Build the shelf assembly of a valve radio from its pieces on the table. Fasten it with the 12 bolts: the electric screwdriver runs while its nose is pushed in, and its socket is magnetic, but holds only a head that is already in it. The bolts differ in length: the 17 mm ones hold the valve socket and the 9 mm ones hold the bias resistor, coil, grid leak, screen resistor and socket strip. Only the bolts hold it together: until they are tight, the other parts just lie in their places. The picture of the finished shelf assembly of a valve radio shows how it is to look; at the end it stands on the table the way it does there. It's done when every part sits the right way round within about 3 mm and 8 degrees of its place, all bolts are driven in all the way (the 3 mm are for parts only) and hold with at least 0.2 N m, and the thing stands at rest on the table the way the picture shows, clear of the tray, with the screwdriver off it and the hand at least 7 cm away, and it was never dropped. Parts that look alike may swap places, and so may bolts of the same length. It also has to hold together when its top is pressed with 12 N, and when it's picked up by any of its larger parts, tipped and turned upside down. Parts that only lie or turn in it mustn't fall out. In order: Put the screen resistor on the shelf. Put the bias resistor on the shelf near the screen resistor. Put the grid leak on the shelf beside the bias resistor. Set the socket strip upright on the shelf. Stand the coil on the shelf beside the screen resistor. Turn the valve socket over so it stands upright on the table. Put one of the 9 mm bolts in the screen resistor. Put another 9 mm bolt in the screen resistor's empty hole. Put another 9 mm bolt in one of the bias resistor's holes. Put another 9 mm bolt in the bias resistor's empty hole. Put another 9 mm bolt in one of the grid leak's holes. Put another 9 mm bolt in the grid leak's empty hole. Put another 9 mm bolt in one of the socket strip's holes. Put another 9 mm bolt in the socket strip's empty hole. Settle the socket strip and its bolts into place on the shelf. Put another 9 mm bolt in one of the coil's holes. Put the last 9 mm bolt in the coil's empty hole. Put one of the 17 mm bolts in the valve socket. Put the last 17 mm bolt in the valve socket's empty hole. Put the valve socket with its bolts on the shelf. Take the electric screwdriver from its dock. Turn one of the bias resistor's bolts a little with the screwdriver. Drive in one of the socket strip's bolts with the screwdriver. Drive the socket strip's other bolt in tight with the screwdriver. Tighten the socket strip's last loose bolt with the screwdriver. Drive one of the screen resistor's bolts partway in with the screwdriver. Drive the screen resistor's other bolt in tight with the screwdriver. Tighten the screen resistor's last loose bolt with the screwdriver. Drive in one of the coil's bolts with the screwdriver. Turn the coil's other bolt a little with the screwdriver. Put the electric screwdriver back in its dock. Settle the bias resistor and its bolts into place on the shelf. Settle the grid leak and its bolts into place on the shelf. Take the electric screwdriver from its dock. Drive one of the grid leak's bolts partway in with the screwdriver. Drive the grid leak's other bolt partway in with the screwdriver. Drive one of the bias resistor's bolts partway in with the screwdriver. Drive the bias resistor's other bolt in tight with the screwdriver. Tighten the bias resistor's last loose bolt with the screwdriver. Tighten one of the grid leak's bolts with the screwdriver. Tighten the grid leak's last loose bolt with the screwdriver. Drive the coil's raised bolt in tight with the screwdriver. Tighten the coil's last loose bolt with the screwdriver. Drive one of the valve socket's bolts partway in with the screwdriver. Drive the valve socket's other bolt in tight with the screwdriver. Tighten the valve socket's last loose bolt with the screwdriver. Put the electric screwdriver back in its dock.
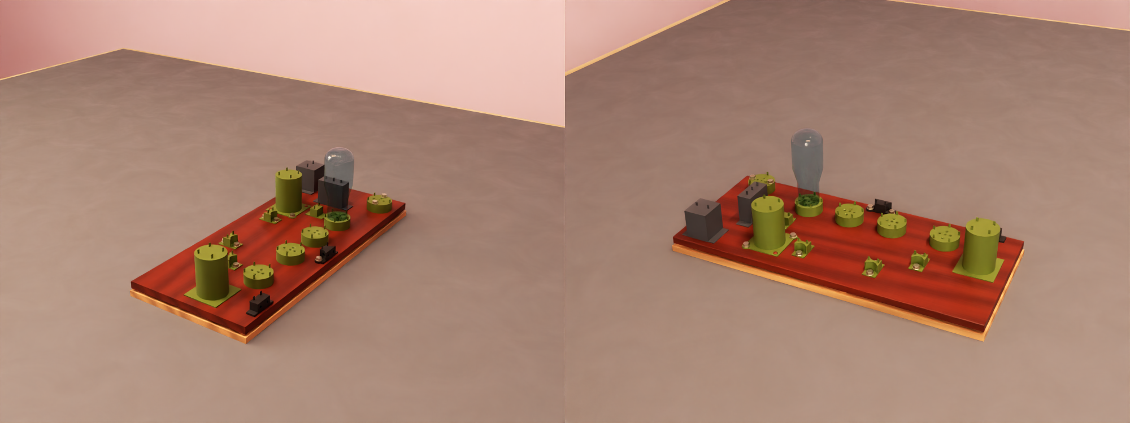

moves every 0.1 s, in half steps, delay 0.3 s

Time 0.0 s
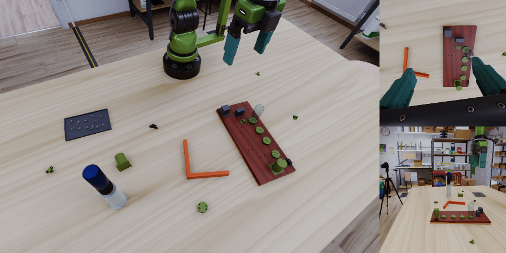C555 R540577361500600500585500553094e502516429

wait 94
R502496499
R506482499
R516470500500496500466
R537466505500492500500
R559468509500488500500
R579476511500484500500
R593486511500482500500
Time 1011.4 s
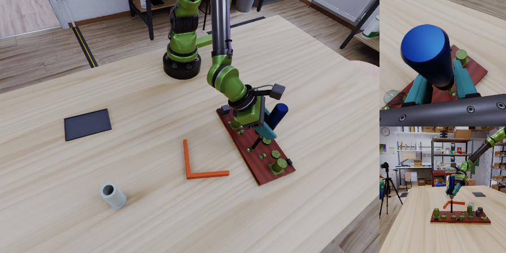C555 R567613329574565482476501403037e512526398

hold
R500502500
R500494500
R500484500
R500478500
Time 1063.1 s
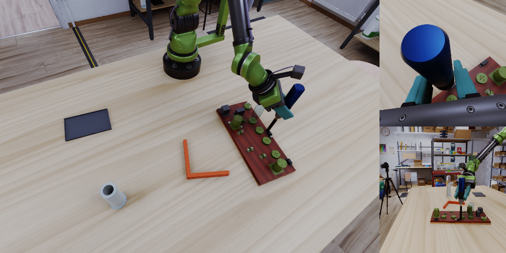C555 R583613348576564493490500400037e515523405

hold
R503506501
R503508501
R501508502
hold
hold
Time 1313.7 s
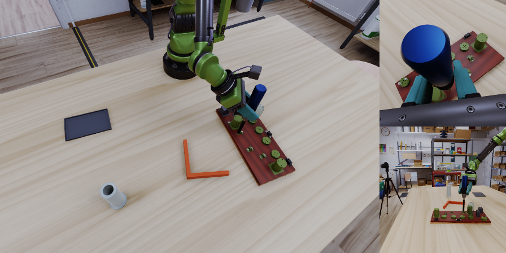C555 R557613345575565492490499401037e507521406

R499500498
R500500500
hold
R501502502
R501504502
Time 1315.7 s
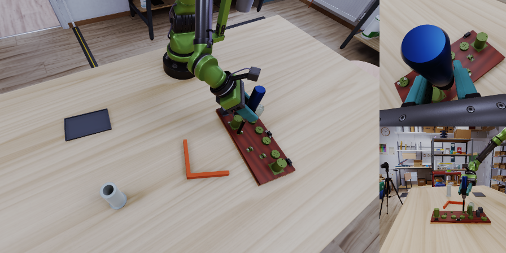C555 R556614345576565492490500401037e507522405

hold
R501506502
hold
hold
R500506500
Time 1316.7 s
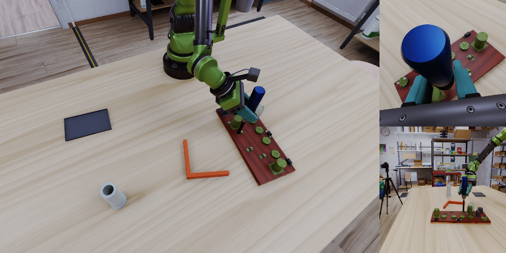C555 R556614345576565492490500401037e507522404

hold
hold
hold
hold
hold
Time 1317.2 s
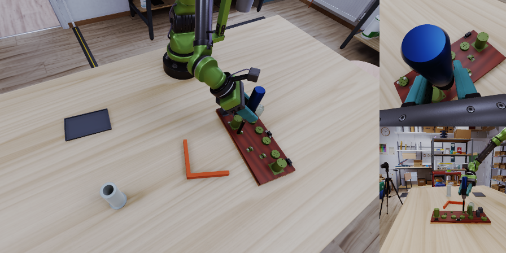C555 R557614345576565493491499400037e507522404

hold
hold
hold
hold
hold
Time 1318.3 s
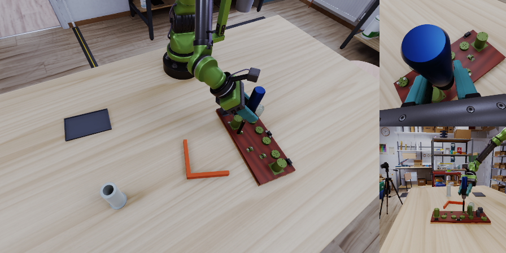C555 R557614345576565492490499401037e507522404

hold
hold
hold
hold
hold
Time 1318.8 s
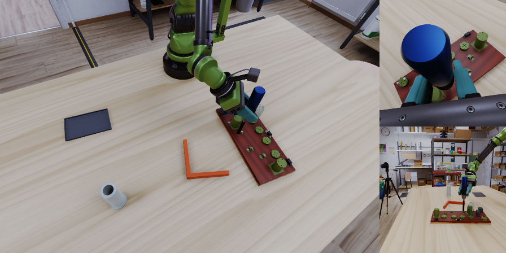C555 R557614345576565492490499401037e507522404

hold
hold
hold
hold
hold
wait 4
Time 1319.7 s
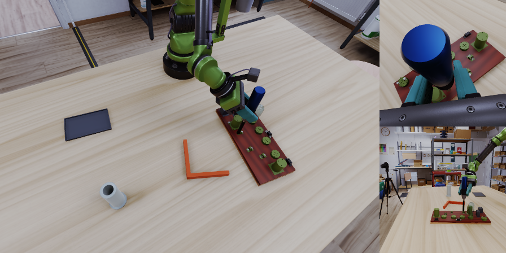C555 R557614345576565492490499401037e507522404

hold
hold
hold
hold
hold
hold
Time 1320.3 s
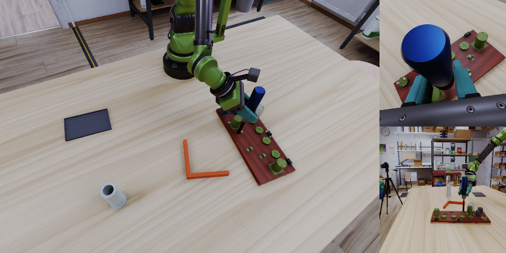C555 R557614345576565492490499401037e507522404

R500494500
R500480500
R502466504
R508454507
R518464513
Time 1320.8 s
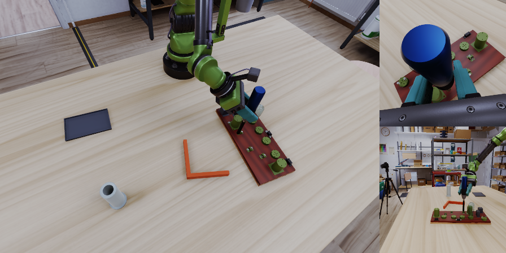C555 R557614345576565492490500401037e507522405

R526478518
R524492519
R517502514
R508506507
R505508504
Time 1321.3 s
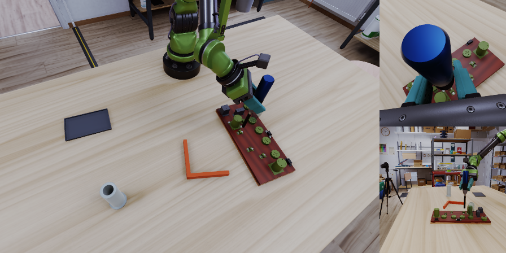C555 R560606347576565492490500401037e506519412

hold
hold
hold
hold
hold
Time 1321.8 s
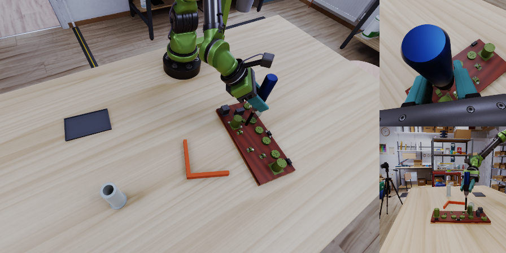C555 R563607349576565492490500401037e507519412

hold
hold
hold
hold
hold
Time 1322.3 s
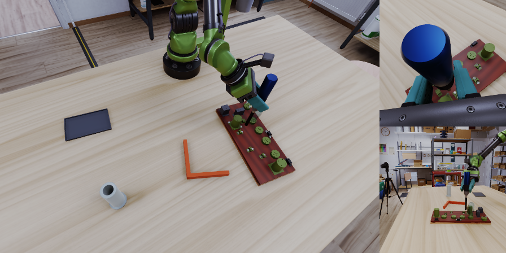C555 R563607349576565492490500401037e507519412

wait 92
R498500501
R493504504
R489508506
R490512508
R492516507
R493516504
R496512500
R498508501
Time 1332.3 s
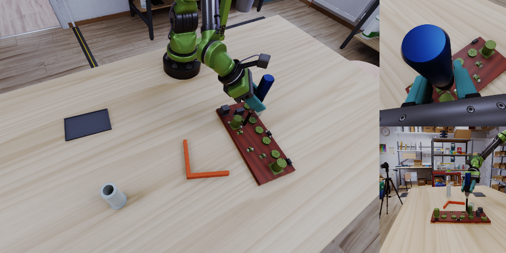C555 R561609350576565492490500401037e507519412

R500504500
R500502500
R500502500
R501502502
R501502502
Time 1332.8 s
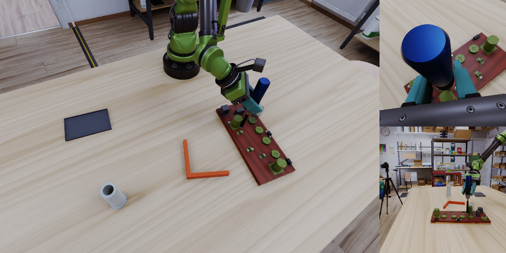C555 R560612351576565492490500401037e507520410

hold
R500500500
R500502500
hold
R500504500
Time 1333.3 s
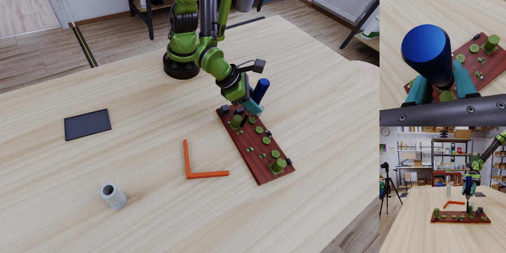C555 R560613351576565492490500401037e507520409

hold
hold
R500502500
hold
hold
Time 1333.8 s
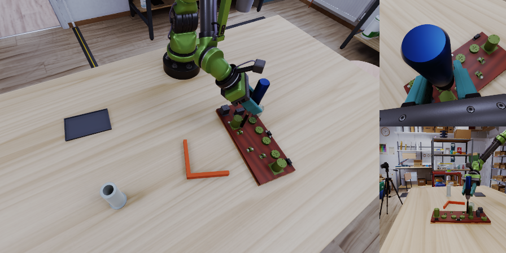C555 R560613351576565492490500401037e507520409

R500504500
R500506500
hold
R500508500
hold
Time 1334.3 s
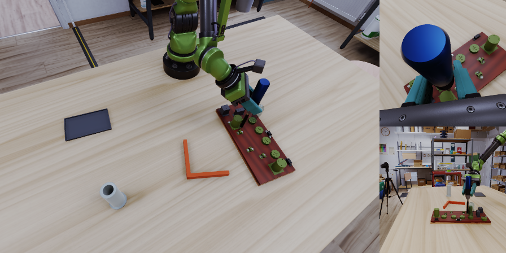C555 R560613351576565492490500401037e507520409

R500508500
hold
hold
hold
hold
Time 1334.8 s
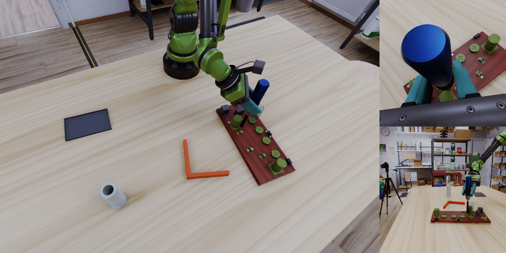C555 R560614351576565492490500401037e507520409

hold
hold
hold
hold
hold
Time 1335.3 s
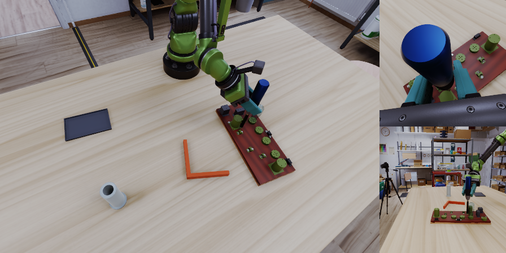C555 R560614351576565492490500401037e507520409

hold
hold
hold
hold
R500502500
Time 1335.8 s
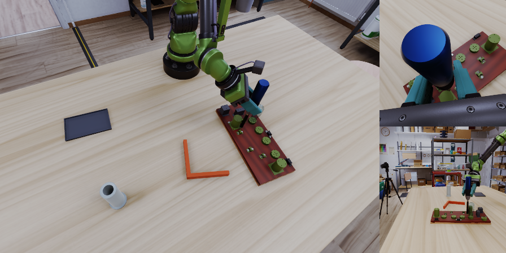C555 R560614351576565492490500401037e507520409

R500498500
hold
hold
hold
hold
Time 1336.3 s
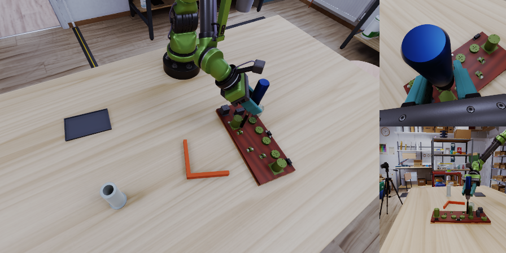C555 R560613351576565492490500401037e507520409

hold
hold
hold
hold
hold
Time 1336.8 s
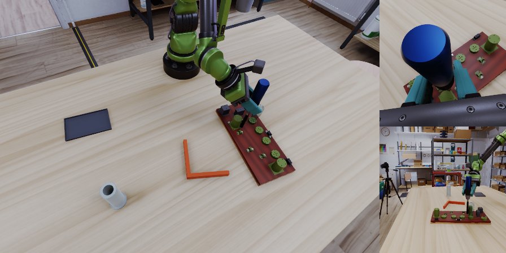C555 R560613351576565492490500401037e507520409

hold
hold
hold
hold
hold
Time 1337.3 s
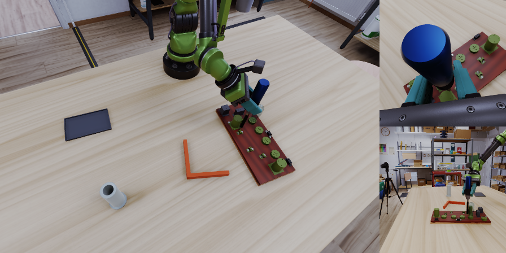C555 R560613351576565492490500401037e507520409

hold
hold
hold
hold
hold
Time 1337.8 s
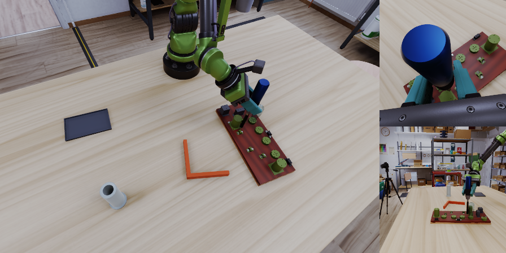C555 R560613351576565492490500401037e507520409

hold
hold
hold
hold
hold
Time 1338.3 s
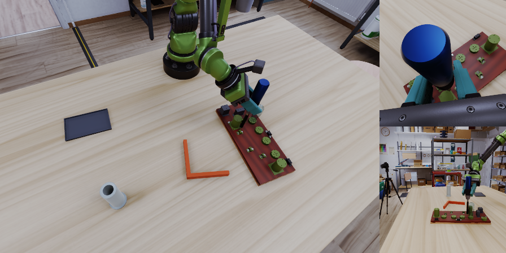C555 R560613351576565492490500401037e507520409

hold
hold
hold
hold
hold
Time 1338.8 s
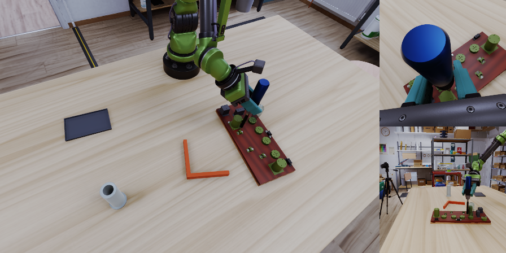C555 R560613351576565492490500401037e507520409

hold
R500504500
R500506500
R500508500
R500508500
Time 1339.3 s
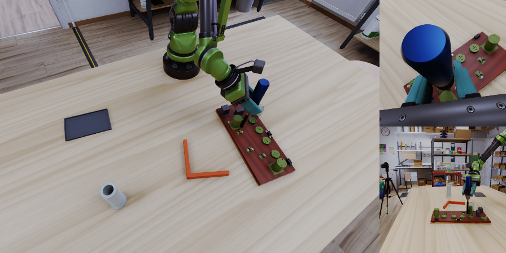C555 R560613351576565492490500401037e507520409

hold
hold
hold
hold
hold
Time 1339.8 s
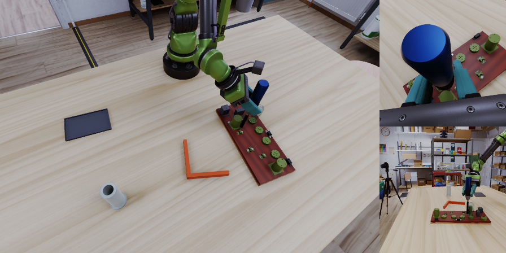C555 R560614351576565492490500401037e507520409

hold
hold
hold
R500500500
R500498500
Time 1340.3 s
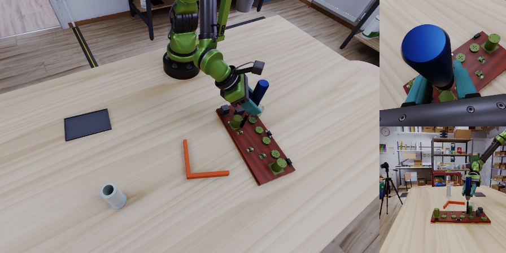C555 R560614351576565492490500401037e507520409

R500498500
hold
hold
R500498500
hold
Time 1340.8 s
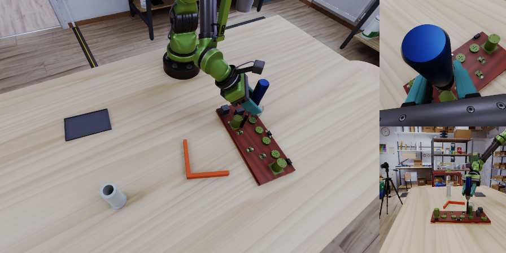C555 R560614351576565492490500401037e507520409

hold
hold
hold
hold
hold
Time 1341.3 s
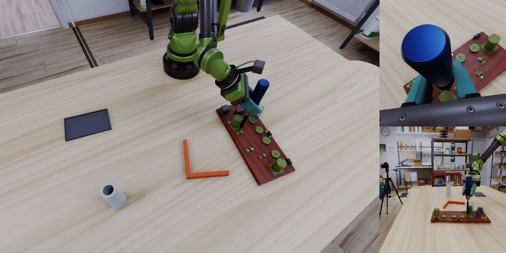C555 R560614351576565492490500401037e507520409

hold
hold
hold
hold
hold
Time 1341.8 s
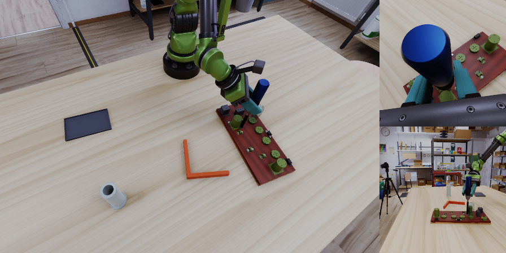C555 R560613351576565492490500401037e507520409

hold
hold
hold
hold
hold
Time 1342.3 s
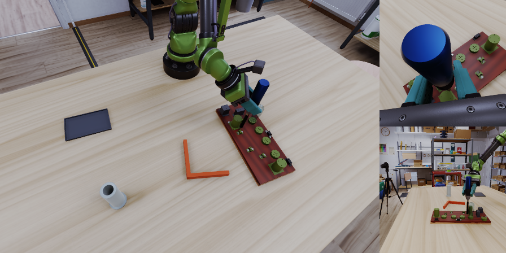C555 R560613351576565492490500401037e507520409

hold
hold
hold
hold
hold
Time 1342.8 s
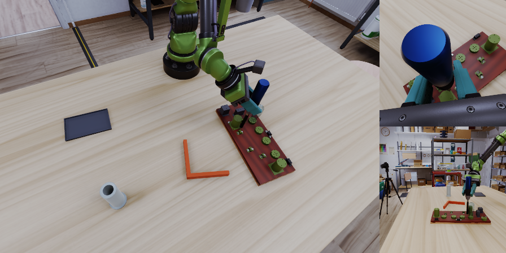C555 R560613351576565492490500401037e507520409

hold
hold
hold
hold
hold
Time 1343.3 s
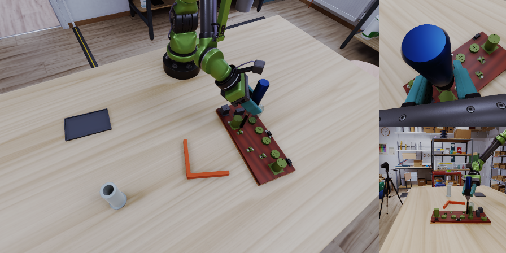C555 R560613351576565492490500401037e507520409

R500488500
R498476501
R498458496500502500500
R497444490500506500500
R480444488500518500500
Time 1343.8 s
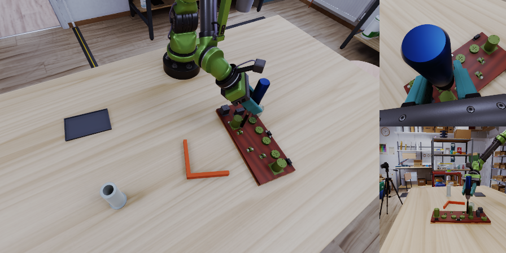C555 R560612351576565492490500401037e507520410

R459458488500528500500
R451484495500530500500
R456506503500526500500
R471522509500518500500
R487532509500510500500
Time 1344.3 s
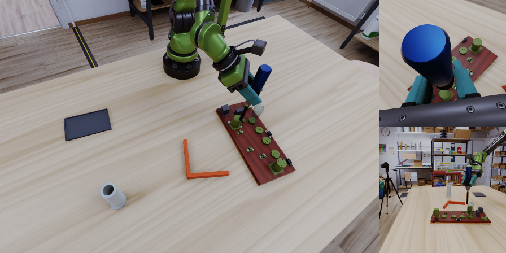C555 R554600349573565481475500403037e503517421

R497528506
R501520502
hold
R500502500
hold
